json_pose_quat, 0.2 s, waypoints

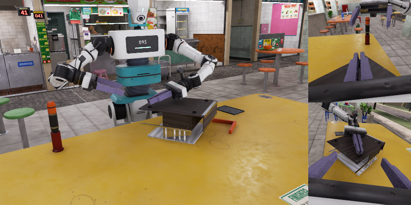R 486 -247 239, 20 91 -35, 98 -21 0, 128. L 518 -113 171, 7 -97 -24, -99 -9 10, 6. Base. Camera 1559 -531 500, -88 37 -29, 40 92 -4
{"right": {"position": [0.486, -0.247, 0.239], "rotation": [0.355, -0.640, -0.517, -0.444], "gripper": 0.128}, "left": {"position": [0.518, -0.113, 0.171], "rotation": [0.442, 0.602, -0.508, 0.428], "gripper": 0.006}, "base": [0.000, 0.000, 0.000]}

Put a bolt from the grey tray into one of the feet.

{"right": {"rotation": [0.354, -0.639, -0.518, -0.444]}, "left": {"position": [0.519, -0.112, 0.170], "rotation": [0.441, 0.603, -0.507, 0.429], "gripper": 0.000}}
